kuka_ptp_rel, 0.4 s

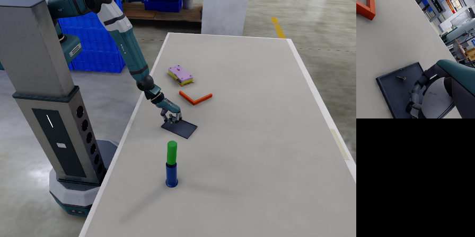R joints 106 66 93 -19 -15, -101 -590 778, -17 -3 -98, -7 -100 4, 0, tips 18 38 106, 20 51 108, 6 43 68. Torso joints 710. Base. Camera -930 -734 1551, 74 10 -66, 14 -99 0

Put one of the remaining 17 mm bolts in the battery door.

PTP_REL {A1 0.07, A2 -0.11, A3 0.06, A4 0.04, A5 -0.05}
SET_middle({middle_x 0.0, middle_y 1.8, middle_z -3.9})
